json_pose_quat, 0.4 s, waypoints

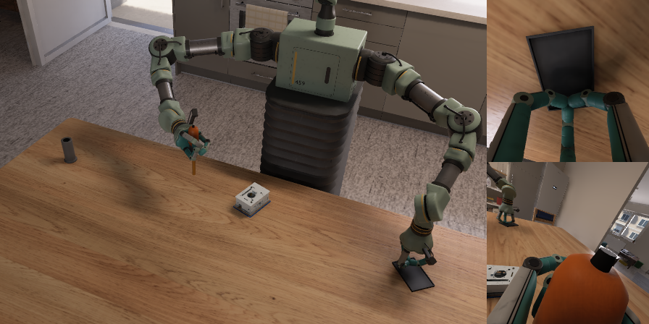R 515 -238 218, 62 79 3, 78 -61 -13, 0, tips 0 0 136, -15 -16 80, 1 -1 86. L 508 459 10, 0 0 -100, 87 -48 0, 1, tips 0 9 131, 7 -4 131, -7 -4 130. Base. Camera 1637 313 1158, -74 -27 -61, -37 93 4
{"right": {"position": [0.515, -0.238, 0.218], "rotation": [0.355, -0.646, -0.263, -0.623], "gripper": 0.000, "thumb": [0.000, 0.000, 0.136], "index": [-0.015, -0.016, 0.080], "middle": [0.001, -0.001, 0.086]}, "left": {"position": [0.508, 0.459, 0.010], "rotation": [0.001, -0.862, -0.508, 0.000], "gripper": 0.001, "thumb": [0.000, 0.009, 0.131], "index": [0.007, -0.004, 0.131], "middle": [-0.007, -0.004, 0.130]}, "base": [0.000, 0.000, 0.000]}

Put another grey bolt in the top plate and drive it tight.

{"right": {"rotation": [0.357, -0.646, -0.264, -0.621], "gripper": 0.002, "index": [0.020, 0.003, 0.021], "middle": [-0.015, 0.014, 0.021]}, "left": {"position": [0.509, 0.459, 0.021], "gripper": 0.000, "thumb": [0.000, 0.006, 0.129], "index": [0.002, -0.001, 0.128], "middle": [-0.003, -0.002, 0.128]}}
